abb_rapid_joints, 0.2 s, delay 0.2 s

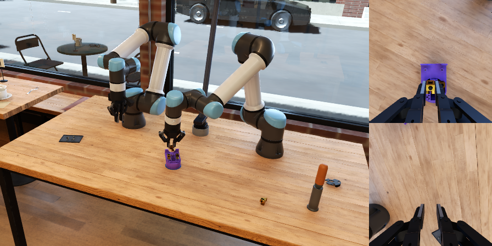R joints -7 -23 130 107 90 96, 384 -325 961, 1 0 -100, 97 -23 1, 24. L joints 35 17 106 117 77 -118, 382 -36 873, -22 -12 -97, -47 88 0, 16. Camera 1699 484 1664, -85 -30 -43, -35 94 4
T_ROB_R: MoveAbsJ [-7.0,-23.0,129.7,107.0,90.0,96.4], vmax, fine, tool0;
T_ROB_R: g_MoveTo 24.3;
T_ROB_L: MoveAbsJ [35.3,16.7,106.5,117.5,77.5,-117.6], vmax, fine, tool0;
T_ROB_L: g_MoveTo 15.8;

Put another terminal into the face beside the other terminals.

T_ROB_L: MoveAbsJ [35.1,17.0,106.6,117.9,77.5,-117.7], vmax, fine, tool0;
T_ROB_L: g_MoveTo 8.9;
